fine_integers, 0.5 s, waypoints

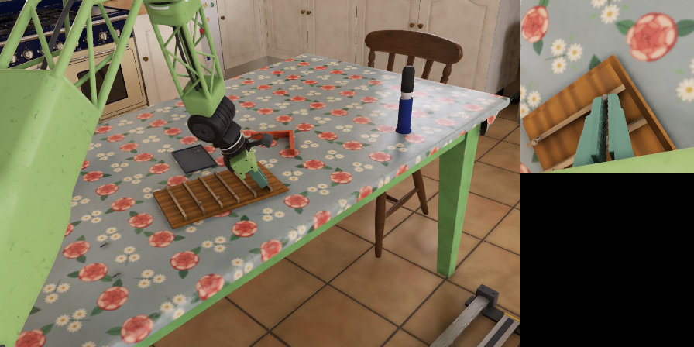R 857 -249 15, 20 -43 -88, -97 -21 -12, 6. Base. Camera -150 -360 633, 86 10 -50, 8 -99 -7
85656,-24864,1501,21978,-18292,6538,563,0,0,0

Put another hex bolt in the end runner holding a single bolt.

85669,-24861,1239,21982,-18285,6512,0,1,0,1
